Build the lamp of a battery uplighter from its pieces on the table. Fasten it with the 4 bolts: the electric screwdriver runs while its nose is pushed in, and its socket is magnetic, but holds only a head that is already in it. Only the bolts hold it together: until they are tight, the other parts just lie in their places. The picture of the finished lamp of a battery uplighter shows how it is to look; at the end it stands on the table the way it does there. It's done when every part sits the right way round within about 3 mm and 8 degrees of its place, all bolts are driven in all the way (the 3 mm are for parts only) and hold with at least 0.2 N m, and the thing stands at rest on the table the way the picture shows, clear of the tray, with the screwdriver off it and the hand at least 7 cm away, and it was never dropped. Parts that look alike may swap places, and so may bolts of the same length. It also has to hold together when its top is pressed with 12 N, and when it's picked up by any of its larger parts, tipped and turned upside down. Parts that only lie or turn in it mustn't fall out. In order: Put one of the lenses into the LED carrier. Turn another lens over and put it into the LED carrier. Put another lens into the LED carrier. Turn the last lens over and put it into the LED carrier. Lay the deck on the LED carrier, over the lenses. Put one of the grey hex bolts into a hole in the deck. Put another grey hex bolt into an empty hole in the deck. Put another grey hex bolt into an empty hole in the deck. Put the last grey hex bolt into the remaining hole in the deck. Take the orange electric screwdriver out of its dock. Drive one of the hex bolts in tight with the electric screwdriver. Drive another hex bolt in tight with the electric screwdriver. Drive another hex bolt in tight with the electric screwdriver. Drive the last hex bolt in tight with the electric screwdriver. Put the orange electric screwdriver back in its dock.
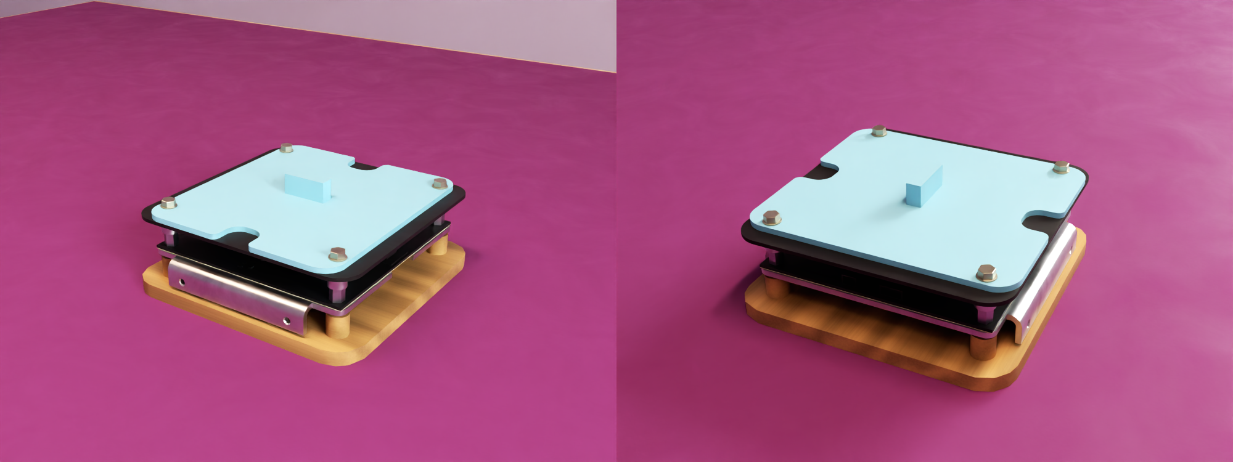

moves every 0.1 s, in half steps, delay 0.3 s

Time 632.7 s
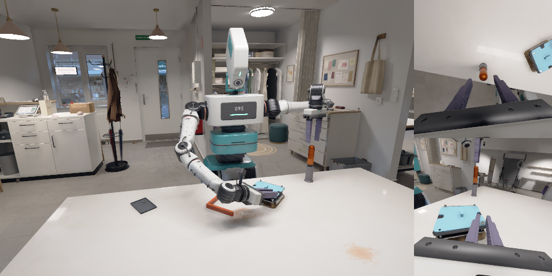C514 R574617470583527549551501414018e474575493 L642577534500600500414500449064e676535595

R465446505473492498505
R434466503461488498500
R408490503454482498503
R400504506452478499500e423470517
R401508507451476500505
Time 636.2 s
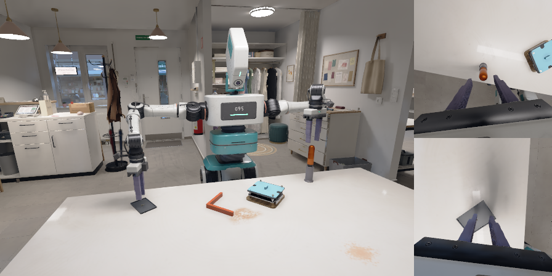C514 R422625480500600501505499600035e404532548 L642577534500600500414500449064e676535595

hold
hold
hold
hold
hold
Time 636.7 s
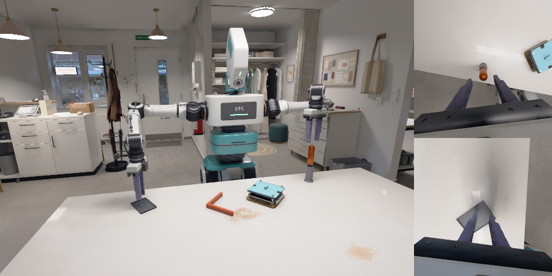C514 R422625480500600501505499600035e404532548 L642577534500600500414500449064e676535595

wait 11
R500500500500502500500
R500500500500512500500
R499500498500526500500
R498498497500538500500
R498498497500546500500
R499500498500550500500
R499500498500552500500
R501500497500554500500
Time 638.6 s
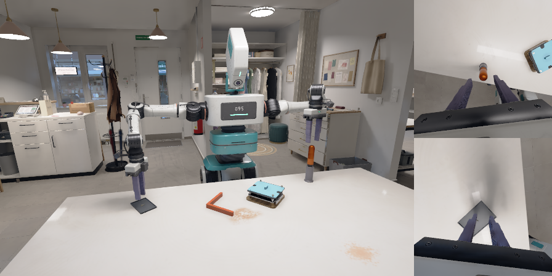C514 R422625480500600501527499596035e404532548 L642577534500600500414500449064e676535595

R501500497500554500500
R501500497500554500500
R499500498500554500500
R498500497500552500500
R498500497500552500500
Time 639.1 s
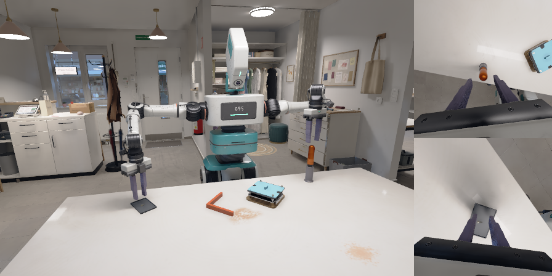C514 R421625479500600501570499571035e404532548 L642577534500600500414500449064e676535595

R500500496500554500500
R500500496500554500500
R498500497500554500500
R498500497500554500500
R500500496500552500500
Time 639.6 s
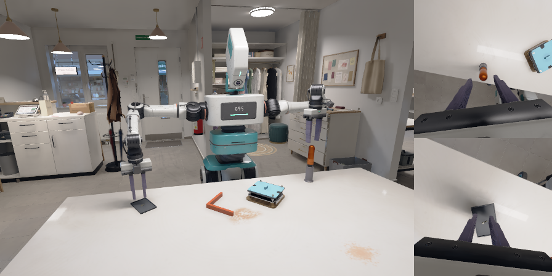C514 R421625478501600501596499527035e404532547 L642577534500600500414500449064e676535595

R502502496500552500500
R501500497500554500500
R501500497500554500500
R500500496500552500500
R500500496500552500500
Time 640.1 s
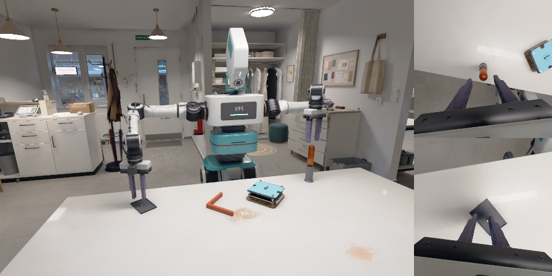C514 R421625477501600500597499477035e404533546 L642577534500600500414500449064e676535595

R500500496500554500500
R499500498500554500500
R499500498500552500500
R501500497500552500500
R500500496500554500500
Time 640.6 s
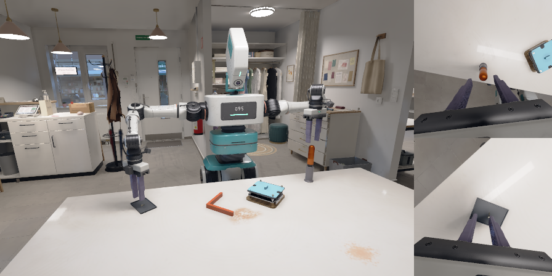C514 R421625476501600500574499432035e404533546 L642577534500600500414500449064e676535595

R500500496500554500500
R500500496500552500500
R500500496500548500500
R499500498500540500500
R499500498500530500500
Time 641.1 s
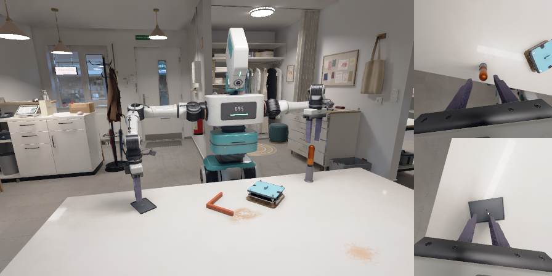C514 R421625475501600500532500405035e405534545 L642577534500600500414500449064e676535595

R499500498500516500500
hold
hold
hold
hold
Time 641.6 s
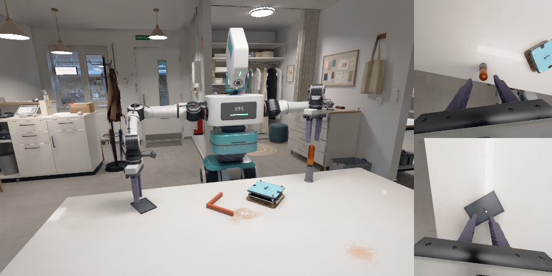C514 R420625474501600500504500400035e405534544 L642577534500600500414500449064e676535595

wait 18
R500500500500492500500
R500500500500480500500
R501500497500468500500
R501500497500462500500
R502500499500456500500
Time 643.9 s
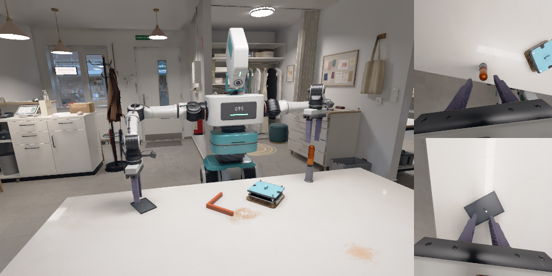C514 R420625474501600500511500401035e405534544 L642577534500600500414500449064e676535595

R502500499500450500500
R501500497500446500500
R502500499500446500500
R502500499500446500500
R502500499500446500500
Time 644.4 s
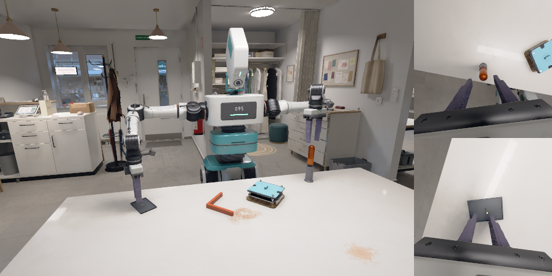C514 R421625474501600500553500415035e405534544 L642577534500600500414500449064e676535595

R502500499500446500500
R501500497500446500500
R501500497500446500500
R502500499500446500500
R502500499500446500500
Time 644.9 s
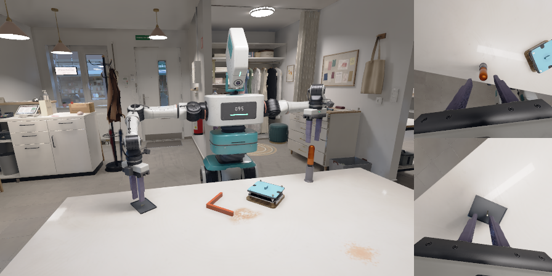C514 R421625473501600500588499452035e405535543 L642577534500600500414500449064e676535595

R502500499500446500500
R501500497500446500500
R502500496500446500500
R503500498500448500500
R502500499500448500500
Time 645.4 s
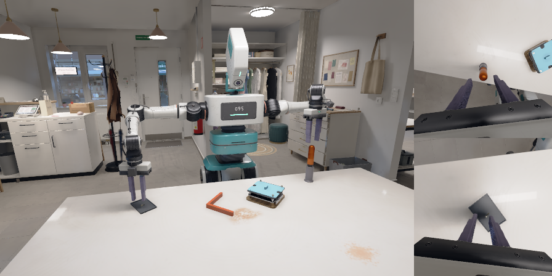C514 R422625473501600501600499502035e405535543 L642577534500600500414500449064e676535595

R500500500500446500500
R500500500500446500500
R502500499500446500500
R501502497500446500500
R501502497500446500500
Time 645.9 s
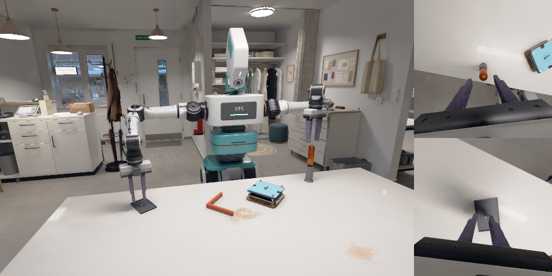C514 R422625473500600501586499550035e405535543 L642577534500600500414500449064e676535595

R501500497500446500500
R502498499498446501500
R500498500498446501500
R500498500500446500500
R502500499500446500500
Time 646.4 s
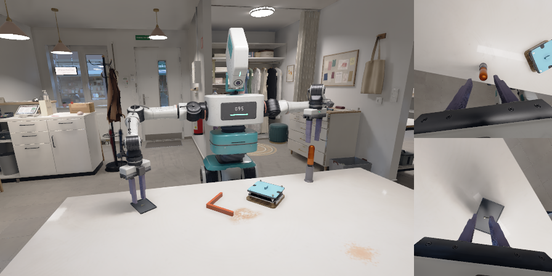C514 R423625472500600501550500587035e405536542 L642577534500600500414500449064e676535595

R502502499500446500500
R499502498500446500500
R499500498500446500500
R501500497500446500500
R503500498500446500500
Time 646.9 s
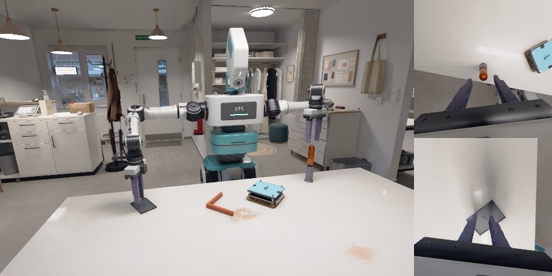C514 R423625472500600500501500600035e405536542 L642577534500600500414500449064e676535595

R502500499500448500500
R502500499500448500500
R502500499500446500500
R501500497500450500500
R501498497500456500500
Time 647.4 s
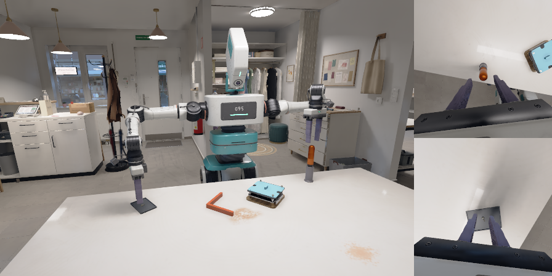C514 R423625472499600500452500588035e405536541 L642577534500600500414500449064e676535595

R502498499500462500500
R503498498500468500500
R502500499500478500500
hold
R500500500
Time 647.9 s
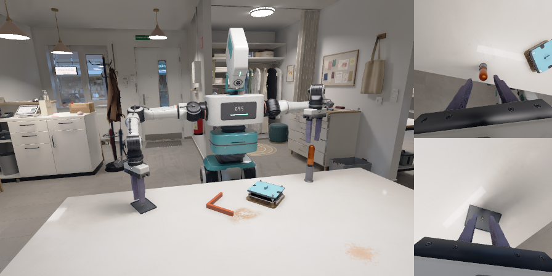C514 R423625471499600500421500562035e405537541 L642577534500600500414500449064e676535595

R500500500500500500500
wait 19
R500500500500500500485
R501508502500502500500
R501520502500504500480
R501526502
R500524500
R500520500
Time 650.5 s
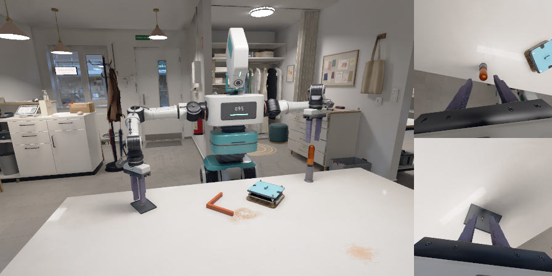C514 R423626471499600500419500559024e406537541 L642577534500600500414500449064e676535595

R500516500
R498512501
R500512500
R500508500
hold
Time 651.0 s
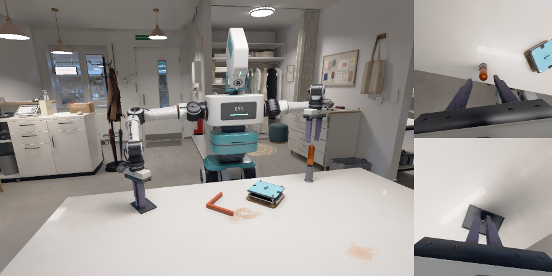C514 R423632471499600500420500560015e406539540 L642577534500600500414500449064e676535595

hold
R500502500500500500485
hold
hold
hold
hold
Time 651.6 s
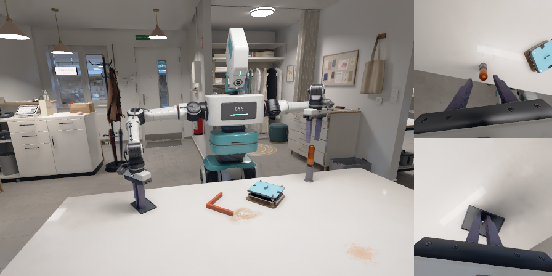C514 R423633471499600500420500560009e406539539 L642577534500600500414500449064e676535595

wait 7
R500498500500502500500
R500482500502504499500
R502458499501506497500
R504434500502514496500
R512422500505522492500
R532434502508534490500
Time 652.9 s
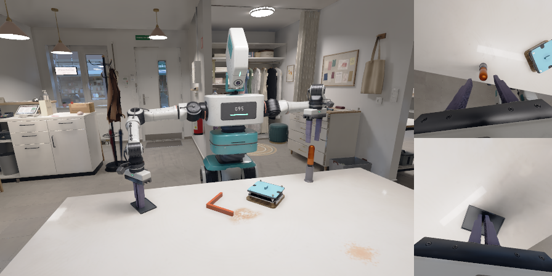C514 R424631471500600500421500561009e406538540 L642577534500600500414500449064e676535595

R551456506511544488500
R561478507516548488500
R564490505516548488500
R567496505516548488500
R567496505517548489500
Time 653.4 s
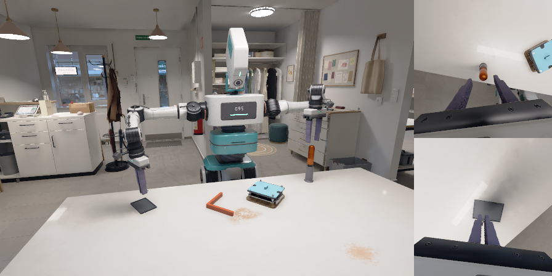C514 R432614472509599506443501582009e406537539 L642577534500600500414500449064e676535595

R566496504520548490500e509512476
R567496505521548489500
R565498507522546491500
R566498508524546492500
R568494507525546494500
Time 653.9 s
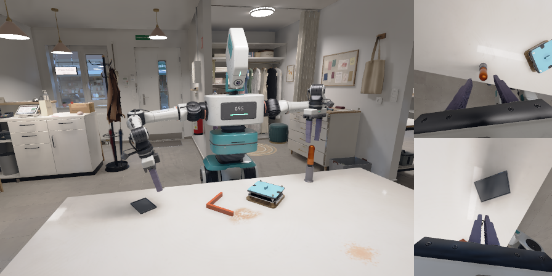C514 R450613474524596515484489598009e408541533 L642577534500600500414500449064e676535595

R570492506525544494500e511512477
R569490504527544495500
R567488505528544496500
R566490508531544497500
R566492508531542497500
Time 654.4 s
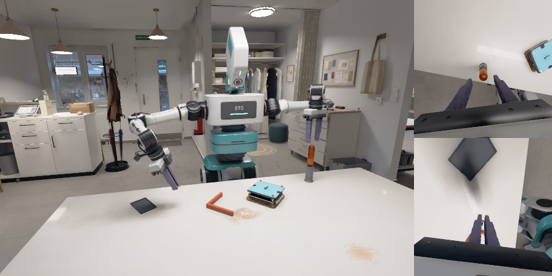C514 R469611476537590523525466591009e411546527 L642577534500600500414500449064e676535595

R565492507531542497500
R564492508532540499500e512510478
R563492506535538499500
R563492503537538498500
R567494505538538500500
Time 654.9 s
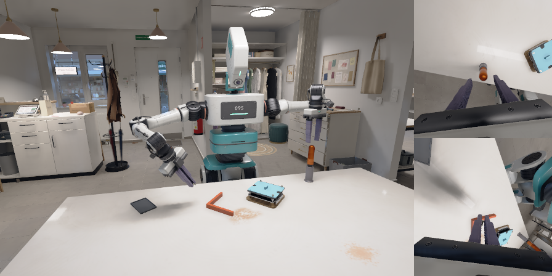C514 R487609478550581531556443560009e415550521 L642577534500600500414500449064e676535595

R568496507537536503500
R567494505537536503500
R566492504539534502500
R564490505542532502500
R564490505542532502500
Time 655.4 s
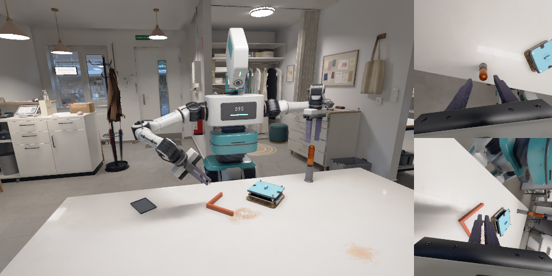C514 R505607479561570538570430515009e420555515 L642577534500600500414500449064e676536595

R563490506543530504500e522510479
R563490506544528506500
R565490502544528506500
R565492502544526506500
R564492505545524505500
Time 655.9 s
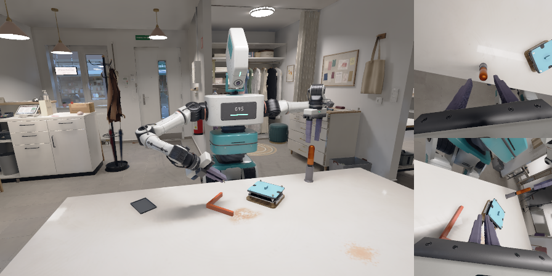C514 R523604481571556543570437467009e427559508 L642577534500600500414500449064e676535595

R562496509546524506500
R560506510546522506500
R556516510546520506500
R549530514546518506500
R542540514543516509500e528528496
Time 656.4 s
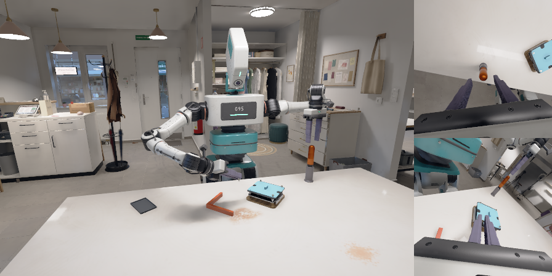C514 R541603482578541547561465429009e436565503 L642577534500600500414500449064e676535595

R532538513532512506500
R520530509521508503500
R509518506511504503500
hold
R500500500
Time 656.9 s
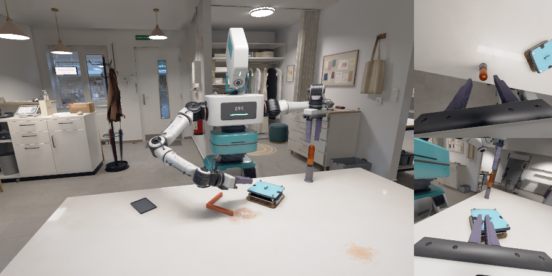C514 R552611486583528549551499414009e443572503 L642577534500600500414500449064e676535595

hold
hold
hold
hold
hold
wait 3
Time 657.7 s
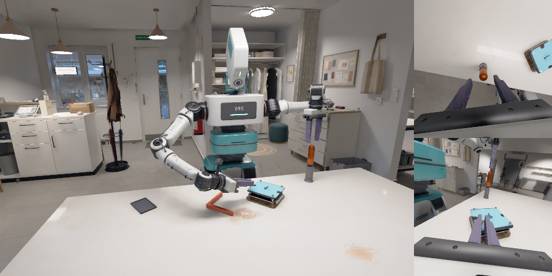C514 R553613486583527549550502414009e444573503 L642577534500600500414500449064e676535595

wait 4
R500502500
R500508500
R501514502
R501512502
R500508500
R500506500
R500504500
R502504499
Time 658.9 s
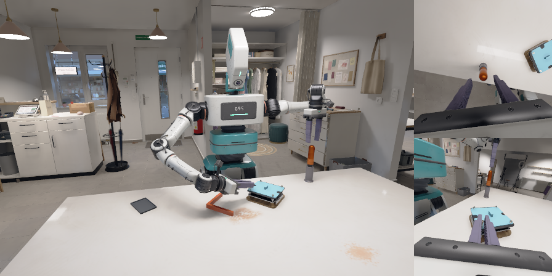C514 R553615486583527549550502414009e444574503 L642577534500600500414500449064e676535595

hold
R500504500
R500504500
R500506500
R500508500
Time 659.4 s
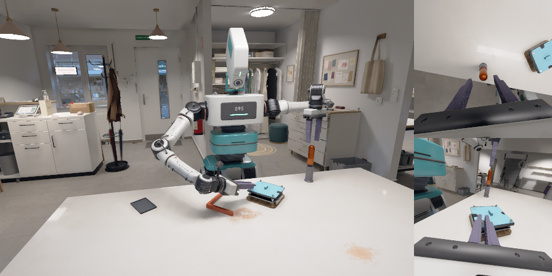C514 R553616486583527549550502414009e445574503 L642577534500600500414500449064e676535595

hold
hold
hold
hold
hold
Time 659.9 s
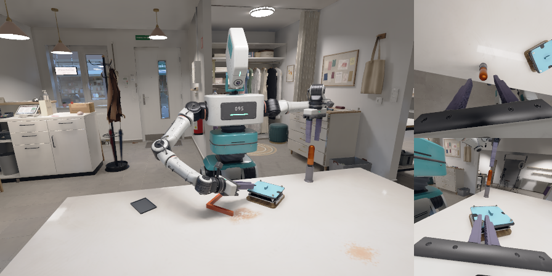C514 R553616486583526549551501414009e445575503 L642577534500600500414500449064e676535595

hold
R500506500
R500502500
R500498500
hold
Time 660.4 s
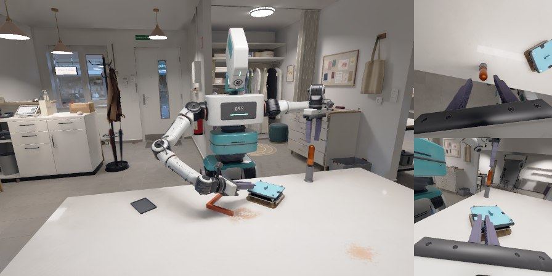C514 R553616486583526549551501414009e445575503 L642577534500600500414500449064e676535595

R498498501
R498500501
R500502500
R500504500
R500506500
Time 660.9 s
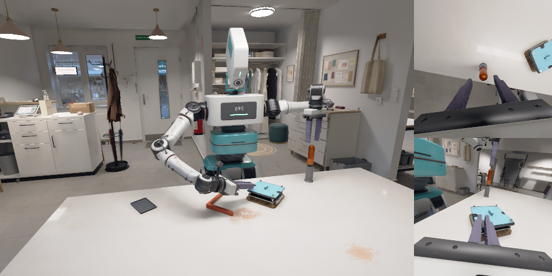C514 R553616486583527549550502414009e445574503 L642577534500600500414500449064e676535595

R500504500
hold
hold
hold
hold
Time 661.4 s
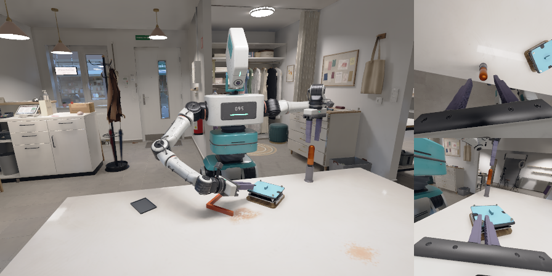C514 R553617486583527549550502414009e445575503 L642577534500600500414500449064e676535595

hold
R500502500
R500504500
R500506500
R500506500
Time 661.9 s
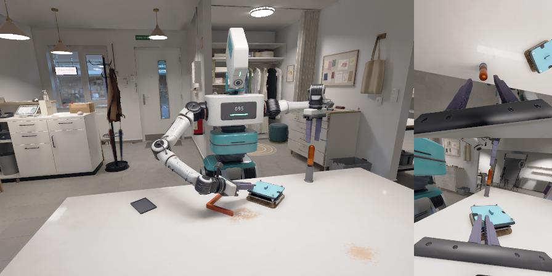C514 R553617486583527549550502414009e445575503 L642577534500600500414500449064e676535595

R500504500
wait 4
R500500500500500500515
R500500500500500500509
hold
hold
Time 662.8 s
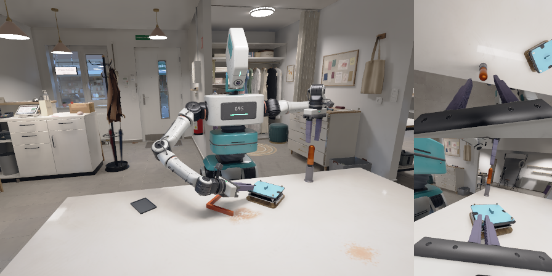C514 R553618486583527549550502414009e445575503 L642577534500600500414500449064e676535595

hold
hold
hold
hold
hold
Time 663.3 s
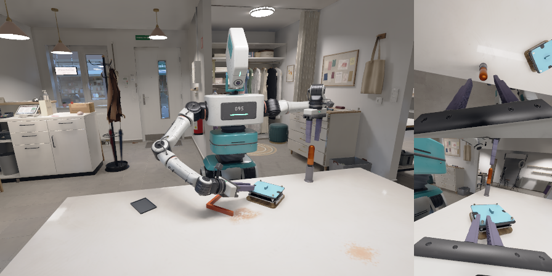C514 R553618486583527549550502414018e445575503 L642577534500600500414500449064e676535595

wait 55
L500500500500500500493
R500488500 L499510498
R500472500500500500505 L498526497500500500489
R504458500498496501500e494474487 L498544497
R513448502495492503508 L501560497500500500496
R526460500492484510500 L502568499
R539482502490476514507 L499570503498500501496
R547500499489470512500 L498568501
